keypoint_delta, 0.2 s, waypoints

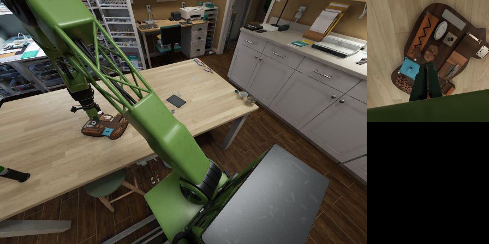R -568 643 517, -11 99 -7, -58 -1 81, 6. Base. Camera 710, 0 78 63, 100 0 0

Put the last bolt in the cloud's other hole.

R500500500496500505503500495 B500501499
